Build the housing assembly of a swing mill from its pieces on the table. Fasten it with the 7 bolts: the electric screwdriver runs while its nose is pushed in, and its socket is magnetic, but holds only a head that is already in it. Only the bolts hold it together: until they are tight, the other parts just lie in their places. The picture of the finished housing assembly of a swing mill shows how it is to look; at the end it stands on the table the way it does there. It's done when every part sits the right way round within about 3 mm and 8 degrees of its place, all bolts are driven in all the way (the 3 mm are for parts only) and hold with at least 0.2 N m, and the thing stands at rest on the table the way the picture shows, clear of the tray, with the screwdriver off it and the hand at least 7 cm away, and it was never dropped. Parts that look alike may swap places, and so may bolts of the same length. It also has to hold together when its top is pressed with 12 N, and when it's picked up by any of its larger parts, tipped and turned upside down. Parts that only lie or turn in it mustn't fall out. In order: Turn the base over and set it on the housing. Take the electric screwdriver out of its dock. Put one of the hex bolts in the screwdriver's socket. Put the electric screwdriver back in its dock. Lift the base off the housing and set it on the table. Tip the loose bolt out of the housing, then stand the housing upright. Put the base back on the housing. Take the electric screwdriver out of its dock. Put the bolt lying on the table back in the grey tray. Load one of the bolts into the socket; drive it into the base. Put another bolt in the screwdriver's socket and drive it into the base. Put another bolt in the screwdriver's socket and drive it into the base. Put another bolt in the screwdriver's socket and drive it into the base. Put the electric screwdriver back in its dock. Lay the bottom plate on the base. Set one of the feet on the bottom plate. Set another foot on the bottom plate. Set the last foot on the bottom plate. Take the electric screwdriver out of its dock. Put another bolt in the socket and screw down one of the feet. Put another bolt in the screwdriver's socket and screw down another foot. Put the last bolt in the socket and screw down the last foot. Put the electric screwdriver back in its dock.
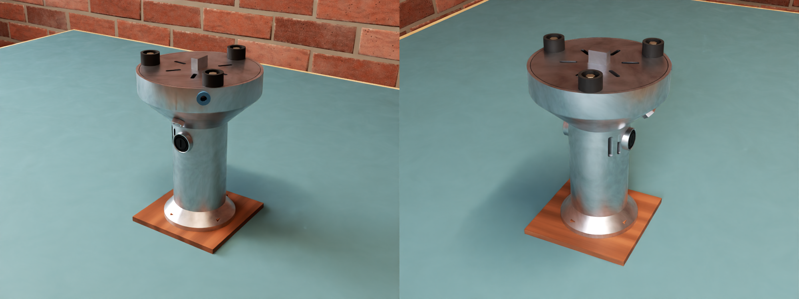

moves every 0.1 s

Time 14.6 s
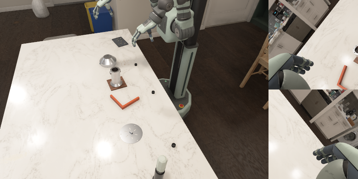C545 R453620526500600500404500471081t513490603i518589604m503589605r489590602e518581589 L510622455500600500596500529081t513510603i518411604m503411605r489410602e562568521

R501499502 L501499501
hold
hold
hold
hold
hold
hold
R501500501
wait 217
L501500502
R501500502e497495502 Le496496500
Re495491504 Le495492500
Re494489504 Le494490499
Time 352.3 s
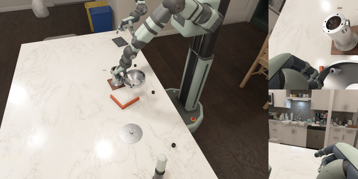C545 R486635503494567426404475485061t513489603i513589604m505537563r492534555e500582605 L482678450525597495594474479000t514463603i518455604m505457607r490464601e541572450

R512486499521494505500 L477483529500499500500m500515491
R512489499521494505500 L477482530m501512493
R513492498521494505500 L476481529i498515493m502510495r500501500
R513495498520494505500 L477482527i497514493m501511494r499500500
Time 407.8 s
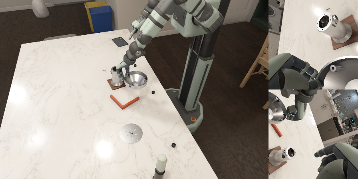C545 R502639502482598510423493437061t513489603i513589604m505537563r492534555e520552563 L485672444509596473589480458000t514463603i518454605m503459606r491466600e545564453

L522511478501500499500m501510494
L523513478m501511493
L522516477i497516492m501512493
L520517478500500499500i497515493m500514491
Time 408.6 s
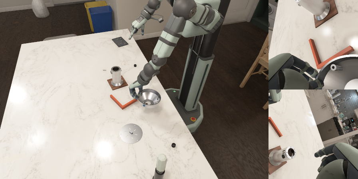C545 R502639502482598510423493437061t513489603i513589604m505537563r492534555e520552563 L503687423510596475588480458000t515463603i517453605m502460606r490466600e550574436

L518522483m502504498
L511522488i498519490m502505497
L505521495i497517491m501510494
L500516500i497516492
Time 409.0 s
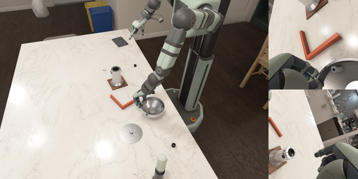C545 R502639501482598510423493437061t513489603i513589604m505537563r492534555e520552563 L508699417511596475588479458000t515464603i519454605m505458606r490466601e550583431

L499510501i497517492m501512493r501500499
L500505501i497515493m499517489
Li496514494
Li497516492m501511494
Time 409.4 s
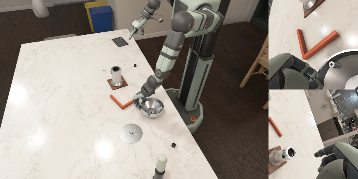C545 R502639502482598510423493437061t513489603i513589604m505537563r492534555e520552563 L508701417511596475588479458000t516463603i517453605m503462605r491466600e549586431

Li499521489m501507496
Li499523487m500503498
hold
Li498521489m501503498
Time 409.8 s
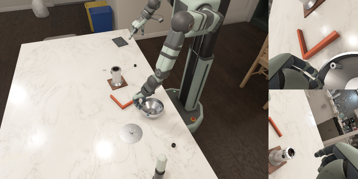C545 R502639502482598510423493437061t513489603i513589604m505537563r492534555e520552563 L508701417511596475588479458000t516463603i518454605m502460605r491466600e549586431

Li498519490m501502499
Li498518491m502504498
Lm501507496
Li498520490
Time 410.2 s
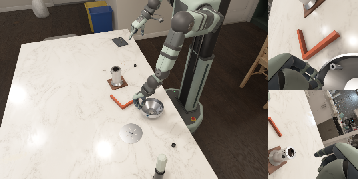C545 R502639502482598510423493437061t513489603i513589604m505537563r492534555e520552563 L508701417511596475588479458000t515463603i517453605m502460605r491466600e549586431

Lt498473484m501508496
Lm502504499
L501499501500500499500i498519490
L500500500502500498500m502505498
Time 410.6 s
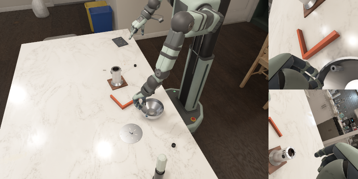C545 R502639502482598510423493437061t513489603i513589604m505537563r492534555e520552563 L508701417511596476588479458000t514463603i518453605m503458607r491465600e549586431

L500502499503500498500t499473483i498519491m502509495
L501503500503500498500i498519490m502510494
L501503501502500498500i498520490m501511493
L501502501m501511493
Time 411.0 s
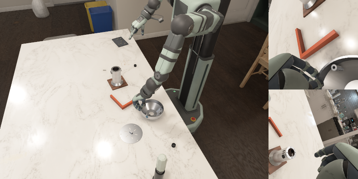C545 R502639501482598510423493437061t513489603i513589604m505537563r492534555e520552563 L508703416513597479588479457000t515463603i518453605m502460606r491466600e549589430

L501501502i498519490m502504498
Lt499472483i497517492m501508496
hold
Li497518491m502508496
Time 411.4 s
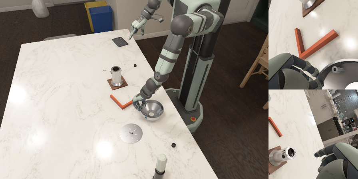C545 R502639502482598510423493437061t513489603i513589604m505537563r492534555e520552563 L508704416514597479588479457000t514463603i520454605m501459606r491465600e549589430

Li497517492m502506497
Li496516492
L501499501500500500500t499477487i498513494
Lt499491496i500506498m501502499r500499500
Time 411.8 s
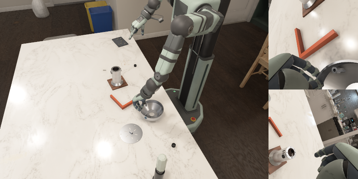C545 R502639502482598510423493437061t513489603i513589604m505537563r492534555e520552563 L508704416513597480588479457000t514463603i520454605m502458606r491465600e549589430

Lt500501500i499500500m501500500
Li500499500m500499500
Lr500499500
Lt500501500i501498500m500498500r500498500
Lt500503500i500497500m500497500r500497500
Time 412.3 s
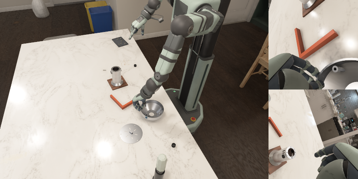C545 R502639502482598510423493437061t513489603i513589604m505537563r492534555e520552563 L508704416514597479588479457000t515465603i520452605m502457606r491463600e549589430

Lt499507500i500495500m500494499r500492501
Lt499507501i499496500m500492499r499488502
Lt498506501i498498500m501494499
Lt499502501i498501500r499493501
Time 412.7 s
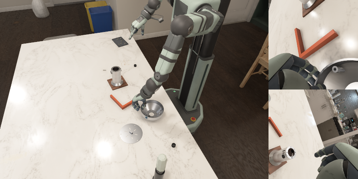C545 R502639502482598510423493437061t513489603i513589604m505537563r492534555e520552563 L508704416514597479588479457011t513472604i519448605m503450605r490452602e549589430

Lr499496501
hold
Lr500499500
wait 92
Lt499501500i500499500m500499500r500498500
Lt499505500i500495500m500495500r500495500
Lt500508500i500492500m500492500r500492500
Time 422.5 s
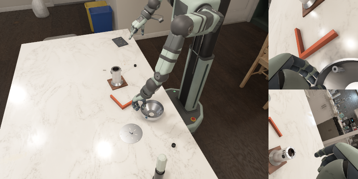C545 R502639502482598510423493437061t513489603i513589604m505537563r492534555e520552563 L508704416514597479588479457015t512474604i518447605m503447605r490446602e549589430

Lt500507500
hold
hold
Lt500498500m500501500r500501500
L501499502502497501500t500495500i500504500m500504500r500504500
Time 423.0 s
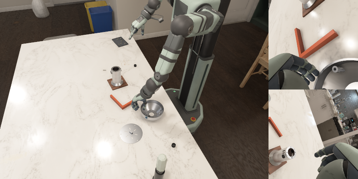C545 R502639502482598510423493437061t513489603i513589604m505537563r492534555e520552563 L508704416514597479588479457026t513480604i518441605m503441605r490441602e549589430

L502499502505493501500t500499500i499500500m501500500r500502500
L502500502506491501500t501493498i500504499m500502499
L501500502506490501500t500502500i500499500m500499500r500498500
L501500503506491502500t500504500i500498500m500499500r500497500
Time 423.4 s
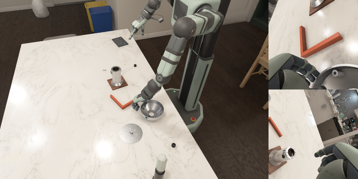C545 R502639502482598510423493437061t513489603i513589604m505537563r492534555e520552563 L508704417514598488592483465019t513475604i518444605m503443605r490443602e552590427

L501499503506492502500
L501499502504495501500r500499500
Lm500499500
hold
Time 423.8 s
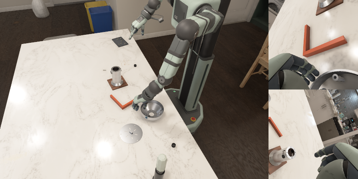C545 R502639502482598510423493437061t513489603i513589604m505537563r492534555e520552563 L508704418513599497595487473026t513480604i517441605m504441605r490441602e554591425

hold
Lt500497500i500503500m500504500r500504500
Lt500496500i500504500r500505500
Lm500504500
Lt500497500i500504500m500505500r500505500
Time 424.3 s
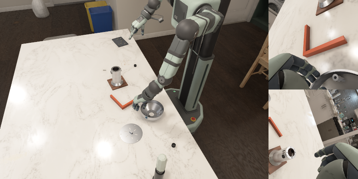C545 R502639502482598510423493437061t513489603i513589604m505537563r492534555e520552563 L508704418513599497595487473019t513477604i517445605m504445605r490446602e554591425

Lt500497500i500504500r500505500
Li500504500m500505500r500505500
Lt500497500i500504500m500505500r500505500
Lt500497500i500504500m500505500r500505500
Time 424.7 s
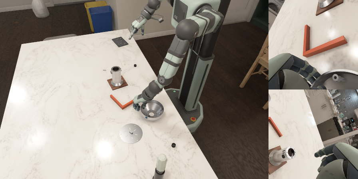C545 R502639502482598510423493437061t513489603i513589604m505537563r492534555e520552563 L508704418513599497595487473012t513474604i517449605m504450605r490451602e554591425

Lt500497500i500504500m500505500r500505500
Lt500497500i500504500m500505500r500505500
Lt500496500i500504500m500505500r500504500
Li500505500m500500499
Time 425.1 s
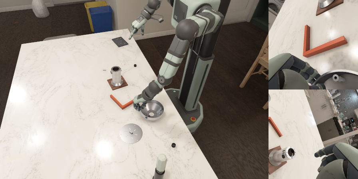C545 R502639502482598510423493437061t513489603i513589604m505537563r492534555e520552563 L508704418513599497595487473003t513470604i517454605m503455606r489457602e554591425

Lt500496500i500505500m500499499
Lt500498500i500502500
Lt501491497i500506497m500505499r500504500
Lt502479490i499513493m500509497
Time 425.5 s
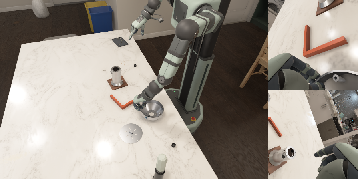C545 R502639502482598510423493437061t513489603i513589604m505537563r492534555e520552563 L508704418513599496595487473001t513468604i518455606m503455605r489458602e554591425

Lt504469482i498520489m501512495
Lt504469481m501511494r501506497
Lt504469482i498520490r502506497
Lt504471483i498519490m498511494r502506497
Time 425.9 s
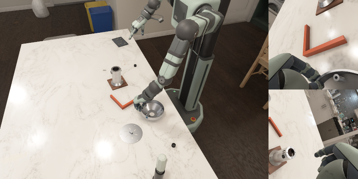C545 R502639502482598510423493437061t513489603i513589604m505537563r492534555e520552563 L508704418513599497595487473000t513466603i518457605m507457605r490462602e554591425

hold
Lt504470482r501504498
Lr500503498
hold
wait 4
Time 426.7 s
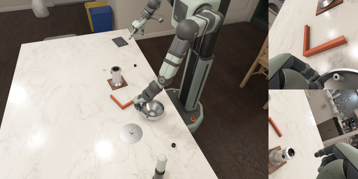C545 R502639502482598510423493437061t513489603i513589604m505537563r492534555e520552563 L508704418513599497595487473000t513466603i517457605m505458605r489462601e554591425

L500498502499499498500
L500497502499499496500
L500496502498500494500
L500495501498500493500
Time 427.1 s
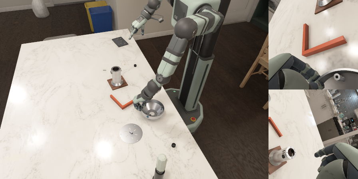C545 R502639502482598510423493437061t513489603i513589604m505537563r492534555e520552563 L508704418518598495595481474000t513466603i517457605m505458605r490463601e552590427

L499493501498500494500m499511494r501502500
L499490501498500496500r500501500
L500491501499500497500
L501495501
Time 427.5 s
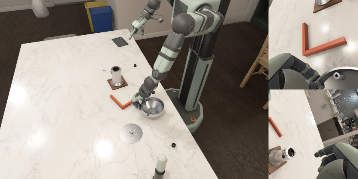C545 R502639502482598510423493437061t513489603i513589604m505537563r492534555e520552563 L508701418524597493593475474000t514466603i517457605m505458605r490464601e550587429

hold
Lm499511493
hold
hold
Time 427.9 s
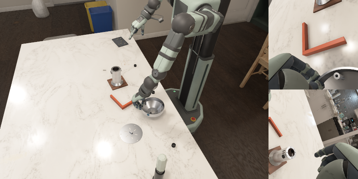C545 R502639502482598510423493437061t513489603i513589604m505537563r492534555e520552563 L508701418525597493593474474000t514466603i517457605m505458605r490464601e550587430

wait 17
Lr501500500
hold
Lm500511493
hold
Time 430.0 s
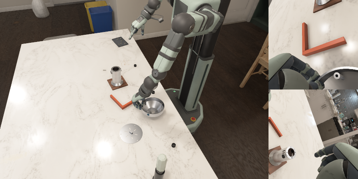C545 R502639502482598510423493437061t513489603i513589604m505537563r492534555e520552563 L508701418525597493593474474000t514466603i517457605m504458604r490464601e550587430

hold
Lm501510494r500499500
Lm501509495
hold
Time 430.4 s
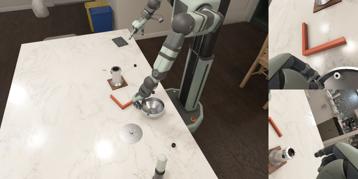C545 R502639502482598510423493437061t513489603i513589604m505537563r492534555e520552563 L508701418525597493593474474000t514466603i517457605m503459604r490463601e550587430

Lr500502499
Lt503470482m501510494
hold
hold
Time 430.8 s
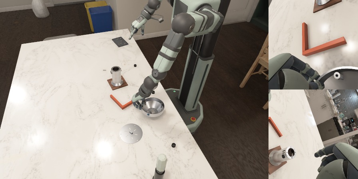C545 R502639502482598510423493437061t513489603i513589604m505537563r492534555e520552563 L508701418525597493593474474000t514466603i517457605m502459604r490464601e550587430

Lm502508495
Lm502507496
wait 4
Lt502470482
hold
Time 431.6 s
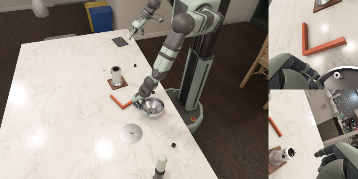C545 R502639502482598510423493437061t513489603i513589604m505537563r492534555e520552563 L508701418525597493593474474000t513466603i517457605m502459604r490464601e550587430

hold
hold
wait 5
L500494501
L500486501
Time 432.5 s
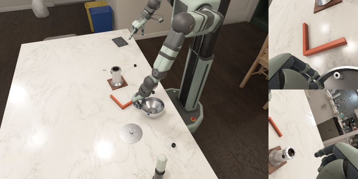C545 R502639502482598510423493437061t513489603i513589604m505537563r492534555e520552563 L508700418525597493593474474000t513466603i517457605m502459604r490464601e550587430

L496481507i499519489
L489479516500500500500
L483481523t502470482
L480484527501500500500
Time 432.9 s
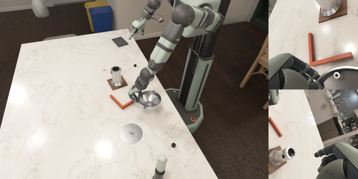C545 R502639502482598510423493437061t513489603i513589604m505537563r492534555e520552563 L502692425524597494593475474000t513466603i517457605m502459604r490464601e549580434

L478485529
L478484529m502508495
L478483530501501500500
L478484531
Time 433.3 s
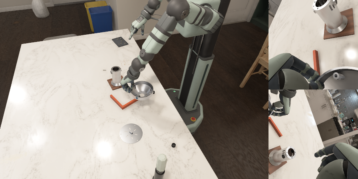C545 R502639502482598510423493437061t513489603i513589604m505537563r492534555e520552563 L492685438524597495593476473000t513466603i517457604m506458605r490464601e545576441

L477484530t501470483m499511494
L476483529500500501500i499518490
L477483528501501501500r500502499
L479483528t502470482m501509495
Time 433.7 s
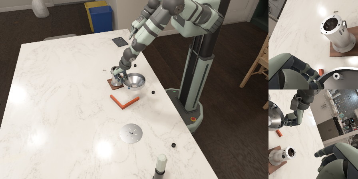C545 R502639502482598510423493437061t513489603i513589604m505537563r492534555e520552563 L481679450523597496593477472000t512467604i517457604m502459604r490464601e541574449

L480483527m502508496
L480484527501500500500
L480485527m499511493
L479484527500501501500r501502499
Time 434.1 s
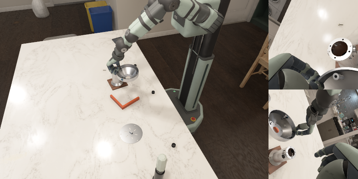C545 R502639502482598510423493437061t513489603i513589604m505537563r492534555e520552563 L473673460523597497593478471000t513467604i517457604m505458605r490464601e538573456

L479483527500501501500
L480483528m501510494
L481484528501500500500m501509495
L480485528
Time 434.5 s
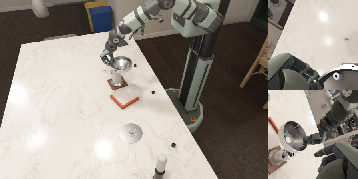C545 R502639502482598510423493437061t513489603i513589604m505537563r492534555e520552563 L463666472521598498593479470000t513467604i517457605m502459604r490464600e535573463

L479486526501501500500m502508496
L479487526501501501500
L485496521
L493509512
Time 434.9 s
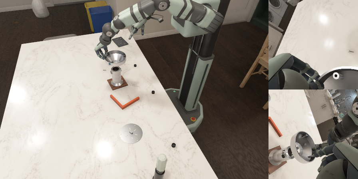C545 R502639502482598510423493437061t513489603i513589604m505537563r492534555e520552563 L454663484521598498593480469000t513467604i517457605m502459604r490464601e532578470

L499515505
L501513501
L501507499
hold
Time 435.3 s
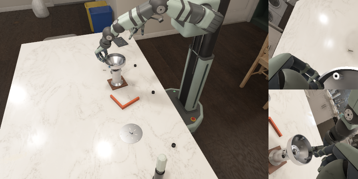C545 R502639502482598510423493437061t513489603i513589604m505537563r492534555e520552563 L453668484520598499593480469000t513467604i517457605m502459604r490464601e530582471

L502499501
hold
hold
Lm502508495
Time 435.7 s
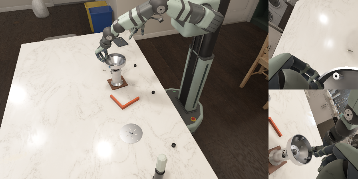C545 R502639502482598510423493437061t513489603i513589604m505537563r492534555e520552563 L453669484520598499593480469000t513467604i517457605m502459604r490464601e530582471

hold
hold
Lm499511493
Li499517491
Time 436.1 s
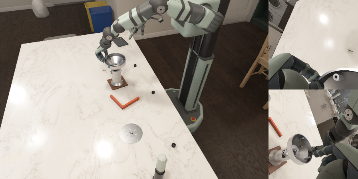C545 R502639502482598510423493437061t513489603i513589604m505537563r492534555e520552563 L453669484520598499593480469000t512467604i517458604m505458605r490464601e530582471

hold
Lm500510494
hold
Li499518490
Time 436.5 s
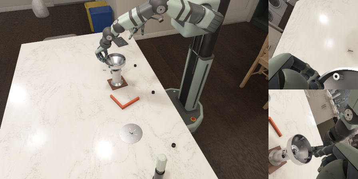C545 R502639502482598510423493437061t513489603i513589604m505537563r492534555e520552563 L453669484520598499593480469000t512467603i517457605m504458604r490464601e530582471

hold
Lt503469482
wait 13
Li499517491
hold
hold
hold
hold
hold
L501500500499500499500
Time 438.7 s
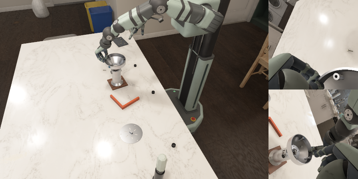C545 R502639502482598510423493437061t513489603i513589604m505537563r492534555e520552563 L453669484520598498593480469000t513467604i517457605m504458604r490464601e530582471

L501504501498500499500
L502507502496500499500
L501507502496500498500
L501504502497500498500t503469482
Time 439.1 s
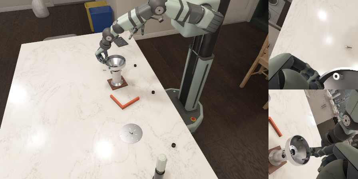C545 R502639502482598510423493437061t513489603i513589604m505537563r492534555e520552563 L453672484522597494593477470000t513467604i517457605m504458604r490464601e529584473

hold
hold
L501499500r501502499
hold
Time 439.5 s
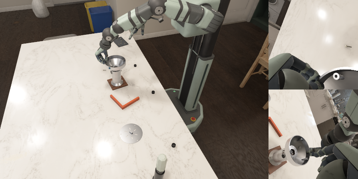C545 R502639502482598510423493437061t513489603i513589604m505537563r492534555e520552563 L453672484523597493593476470000t513467604i517457605m504458604r490464601e528585474

Lt504469482
hold
hold
hold
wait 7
